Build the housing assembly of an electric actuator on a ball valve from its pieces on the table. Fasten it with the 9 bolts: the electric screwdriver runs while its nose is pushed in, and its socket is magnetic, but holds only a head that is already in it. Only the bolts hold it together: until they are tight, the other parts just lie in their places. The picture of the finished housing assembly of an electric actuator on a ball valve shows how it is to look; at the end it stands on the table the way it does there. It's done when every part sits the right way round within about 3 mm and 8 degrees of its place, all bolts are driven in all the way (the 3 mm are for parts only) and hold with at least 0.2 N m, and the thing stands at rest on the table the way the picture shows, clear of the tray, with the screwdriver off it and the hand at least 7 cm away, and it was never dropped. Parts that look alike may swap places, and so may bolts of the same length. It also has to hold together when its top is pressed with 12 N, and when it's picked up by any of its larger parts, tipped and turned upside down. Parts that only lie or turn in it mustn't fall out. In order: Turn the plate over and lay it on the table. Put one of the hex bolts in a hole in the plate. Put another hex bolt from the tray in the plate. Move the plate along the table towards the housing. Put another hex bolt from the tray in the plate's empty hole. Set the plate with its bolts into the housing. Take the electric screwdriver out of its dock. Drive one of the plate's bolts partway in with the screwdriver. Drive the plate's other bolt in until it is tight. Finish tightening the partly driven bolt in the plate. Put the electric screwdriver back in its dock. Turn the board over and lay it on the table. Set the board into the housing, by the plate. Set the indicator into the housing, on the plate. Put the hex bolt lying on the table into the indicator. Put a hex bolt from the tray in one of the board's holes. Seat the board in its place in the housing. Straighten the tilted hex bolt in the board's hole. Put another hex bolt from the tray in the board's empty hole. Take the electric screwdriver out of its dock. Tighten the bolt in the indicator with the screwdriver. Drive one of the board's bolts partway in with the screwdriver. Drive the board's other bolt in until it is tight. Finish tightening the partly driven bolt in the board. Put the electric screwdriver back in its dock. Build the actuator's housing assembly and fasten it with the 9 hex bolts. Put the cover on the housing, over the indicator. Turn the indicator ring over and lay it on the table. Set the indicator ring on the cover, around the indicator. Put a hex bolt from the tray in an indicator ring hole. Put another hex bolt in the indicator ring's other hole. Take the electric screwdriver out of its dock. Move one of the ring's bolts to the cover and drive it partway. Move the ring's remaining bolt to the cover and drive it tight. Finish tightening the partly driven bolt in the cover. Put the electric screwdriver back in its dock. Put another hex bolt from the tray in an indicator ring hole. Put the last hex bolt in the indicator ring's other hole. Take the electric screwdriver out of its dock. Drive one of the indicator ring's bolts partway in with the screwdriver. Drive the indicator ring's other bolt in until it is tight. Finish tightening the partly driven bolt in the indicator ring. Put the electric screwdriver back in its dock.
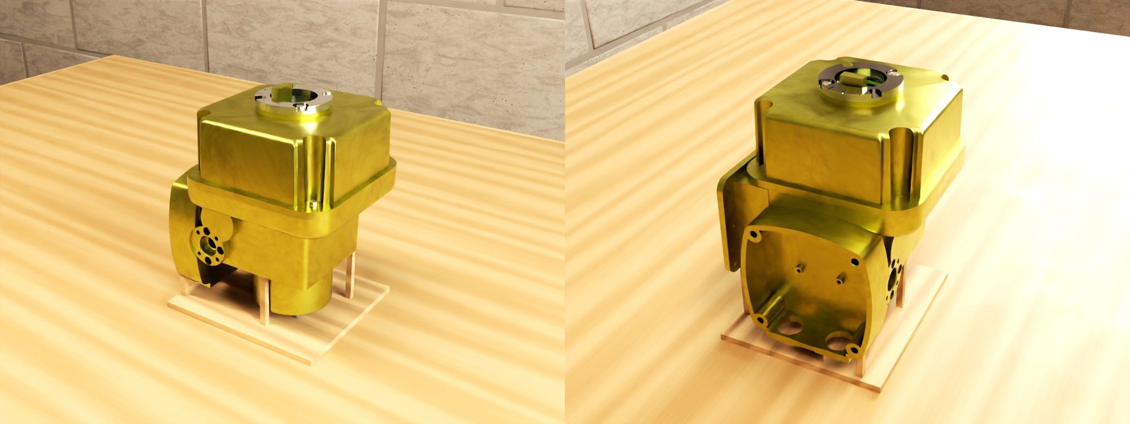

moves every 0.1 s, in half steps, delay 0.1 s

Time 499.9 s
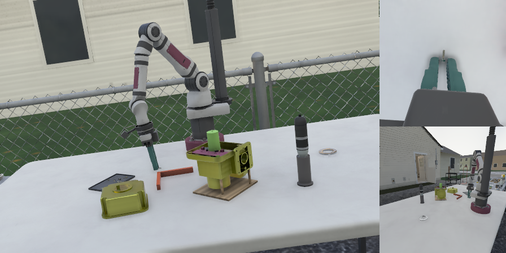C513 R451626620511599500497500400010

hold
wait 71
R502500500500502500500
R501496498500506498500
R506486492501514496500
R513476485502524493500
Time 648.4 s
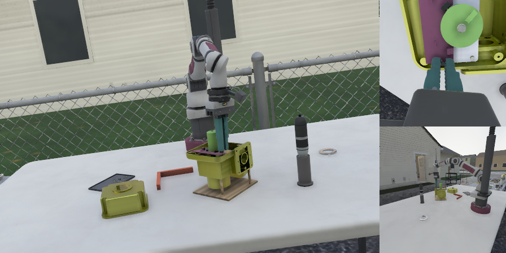C513 R513590535498600497582504556006

R500500498509520486500
R500500498507520488500
R500498498508522490500
R498500499510522489500
R498500499507518488500
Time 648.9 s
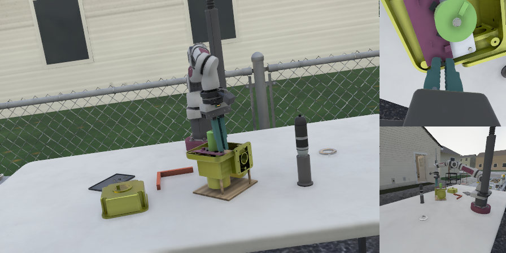C513 R513590535508600504591491540006

R500500500506516490500
R500500500504514493500
R500502500502510493500
R500502500501506496500
hold
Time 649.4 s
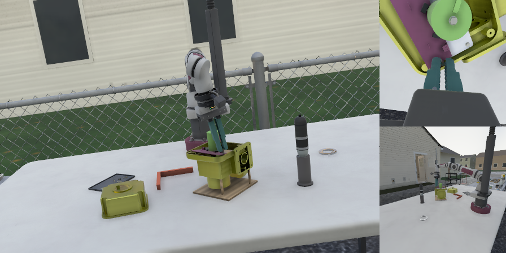C513 R513590535517598506595482527006

hold
hold
hold
hold
hold
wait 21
